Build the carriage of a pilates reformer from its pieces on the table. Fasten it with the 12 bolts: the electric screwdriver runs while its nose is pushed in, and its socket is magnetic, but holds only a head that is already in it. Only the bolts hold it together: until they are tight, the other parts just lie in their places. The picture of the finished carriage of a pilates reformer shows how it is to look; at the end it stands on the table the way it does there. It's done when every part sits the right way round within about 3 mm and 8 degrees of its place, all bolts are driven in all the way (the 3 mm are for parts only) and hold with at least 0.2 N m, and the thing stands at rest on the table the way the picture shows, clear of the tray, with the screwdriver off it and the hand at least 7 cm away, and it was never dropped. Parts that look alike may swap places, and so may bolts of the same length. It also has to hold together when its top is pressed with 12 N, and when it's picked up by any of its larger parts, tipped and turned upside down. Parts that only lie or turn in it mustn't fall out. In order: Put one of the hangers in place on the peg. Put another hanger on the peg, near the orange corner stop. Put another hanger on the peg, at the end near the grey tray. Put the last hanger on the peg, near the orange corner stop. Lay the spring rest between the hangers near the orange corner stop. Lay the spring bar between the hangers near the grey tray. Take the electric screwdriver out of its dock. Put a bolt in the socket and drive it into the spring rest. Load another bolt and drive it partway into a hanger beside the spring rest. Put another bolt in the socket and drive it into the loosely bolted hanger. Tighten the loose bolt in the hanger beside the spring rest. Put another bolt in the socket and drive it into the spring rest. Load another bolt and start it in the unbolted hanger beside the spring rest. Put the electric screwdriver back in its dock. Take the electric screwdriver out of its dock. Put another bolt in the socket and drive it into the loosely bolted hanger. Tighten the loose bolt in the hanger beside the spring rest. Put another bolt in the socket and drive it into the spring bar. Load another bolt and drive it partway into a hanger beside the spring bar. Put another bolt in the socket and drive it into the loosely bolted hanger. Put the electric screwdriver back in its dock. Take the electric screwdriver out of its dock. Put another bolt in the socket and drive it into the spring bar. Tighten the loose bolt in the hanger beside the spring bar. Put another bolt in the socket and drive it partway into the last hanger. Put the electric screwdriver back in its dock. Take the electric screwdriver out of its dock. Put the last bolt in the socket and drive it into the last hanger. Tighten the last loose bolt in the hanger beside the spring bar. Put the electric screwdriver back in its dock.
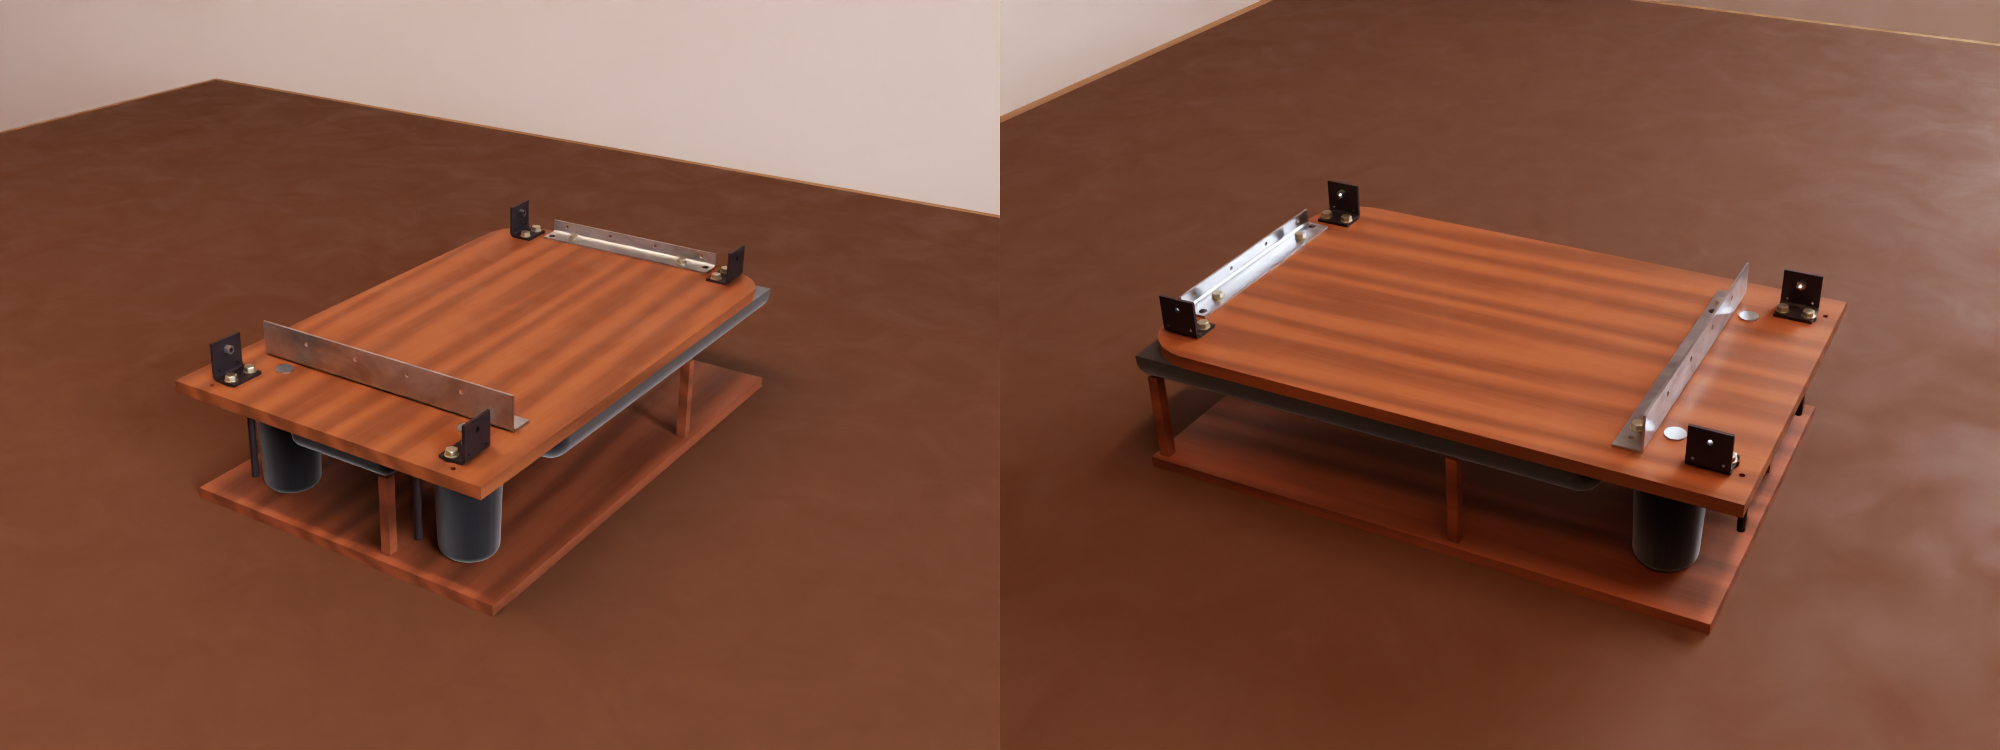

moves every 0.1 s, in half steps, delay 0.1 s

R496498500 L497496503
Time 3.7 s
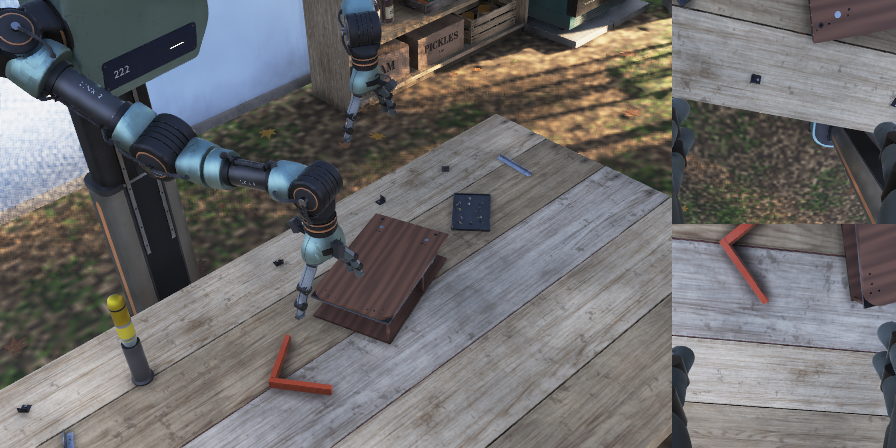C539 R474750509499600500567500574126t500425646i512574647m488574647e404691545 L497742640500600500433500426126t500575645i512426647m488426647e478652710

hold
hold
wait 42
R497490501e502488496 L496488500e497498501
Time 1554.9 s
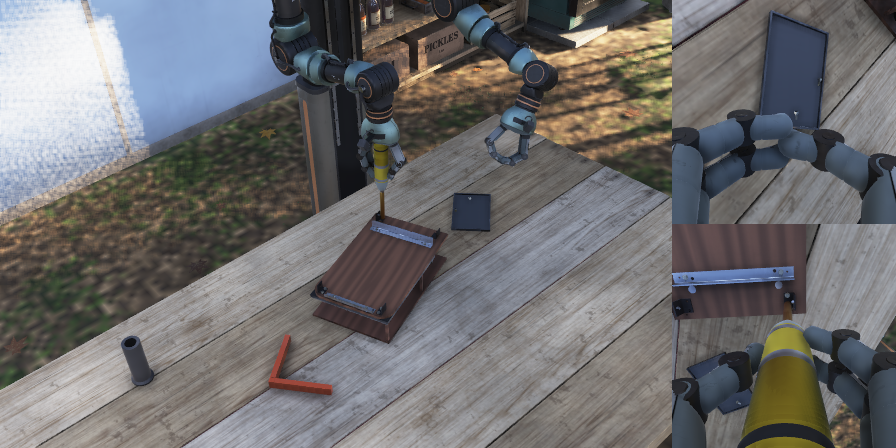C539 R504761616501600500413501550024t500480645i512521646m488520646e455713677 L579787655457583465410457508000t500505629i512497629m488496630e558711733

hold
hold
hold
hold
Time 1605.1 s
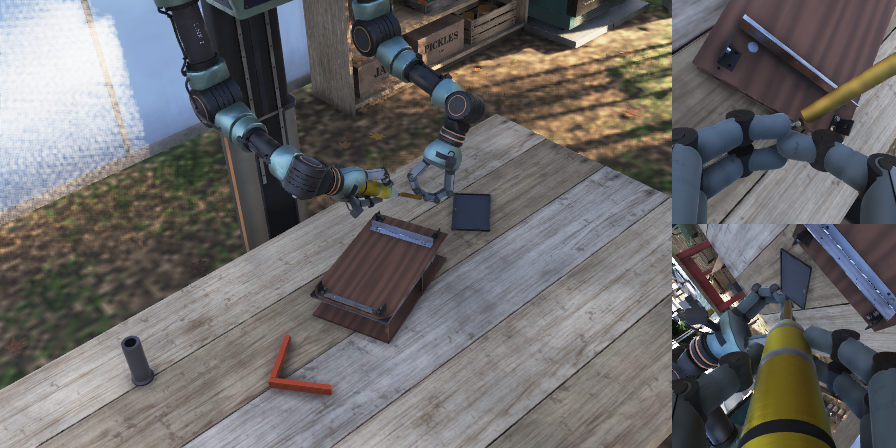C539 R502756592565556551433574506023t500480645i512521646m488520646e414712623 L527781613456583465410456508000t500504628i512496630m488495630e505712693

R501498503
hold
R501498503497496497500
R500500504487488490500
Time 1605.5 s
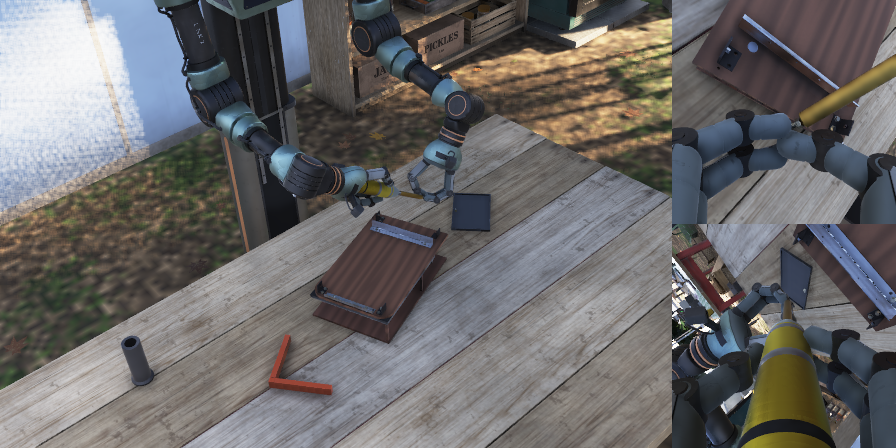C539 R503756592565555551433574506023t500480645i512521646m488520646e415712623 L527781613456583465410456508000t500504628i512496630m488495630e505712693

R500500504481482483500
R500498504479480483500
R500500504477480482500
R500500504477480482500
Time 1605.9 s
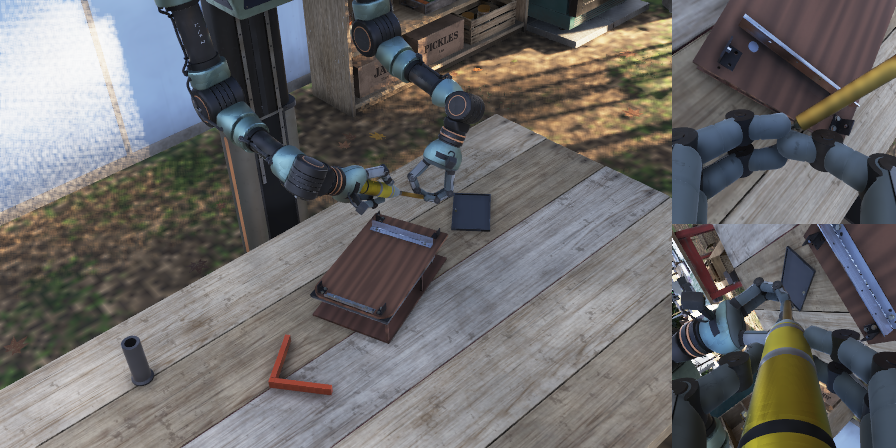C539 R503756593565555552442581486023t500480645i512521646m488520646e415712623 L527781613456583465410456508000t500504628i512496630m488495630e505712693

R500500504479480483500 Li500502499
R500500504479480483500
R500500506478482485500
R500500506478482485500
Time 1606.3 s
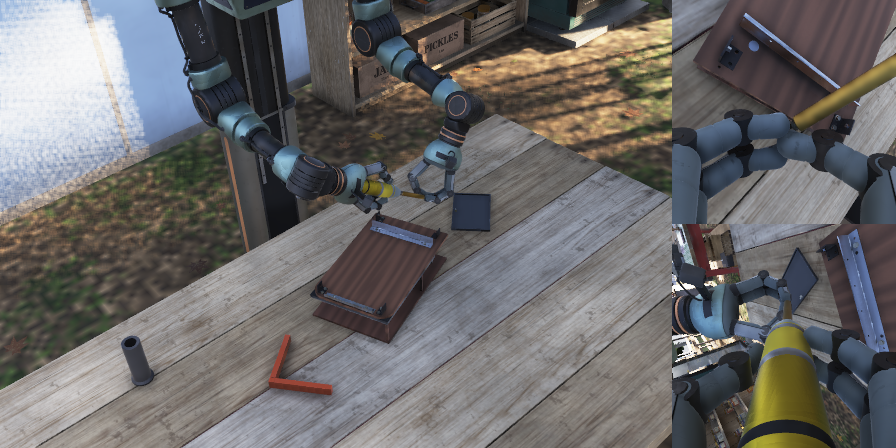C539 R503757593564555553457583465023t500480645i512521646m488520646e416712623 L527781613456583465410456508000t500504628i512495630m488495630e505712694

R498500504486486488500
R499500502504502502500
R501500503517516516500
R500498504524522521500
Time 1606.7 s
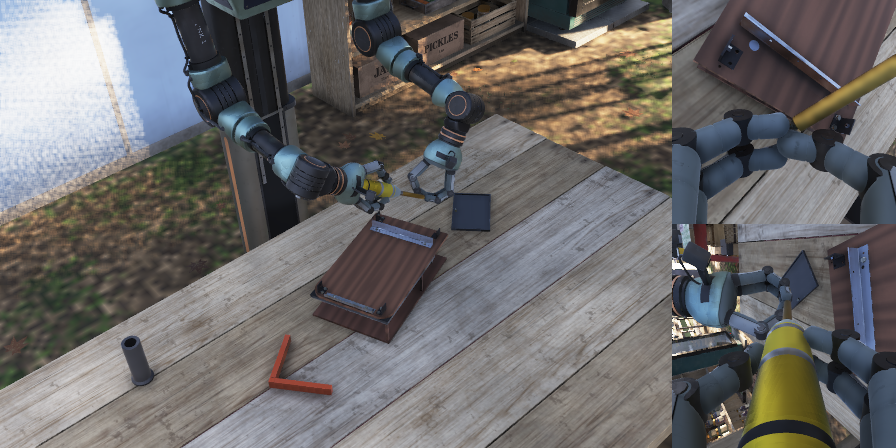C539 R503757594564555553464583458023t500480645i512521646m488520646e416712623 L527781613456583465410456508000t500505628i512495630m488495630e505712694

R500498504526524521500
R498500504526524521500 L496496498
R498500504525522519500
R498500504527522520500
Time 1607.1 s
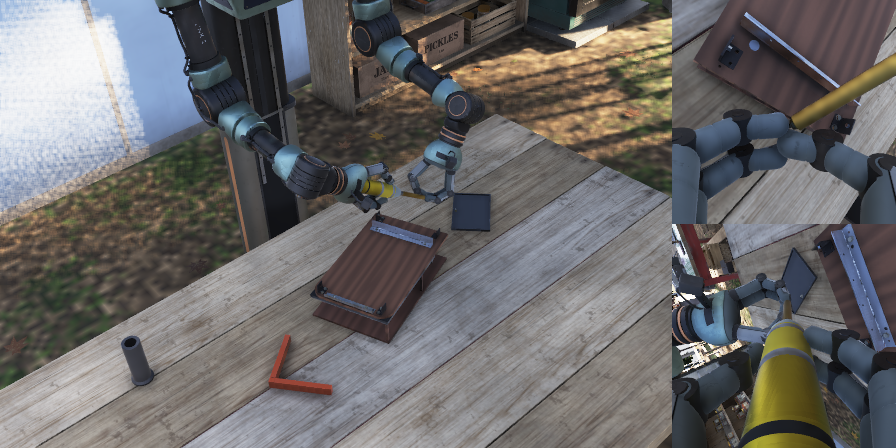C539 R504757593565556552444581483023t500480645i512522646m488520646e416712624 L527782614456583465410456508000t500505628i512494630m488495630e505712694

R501498503526522521500
R501498503526524521500
R500500504524522521500
R500500504526524521500
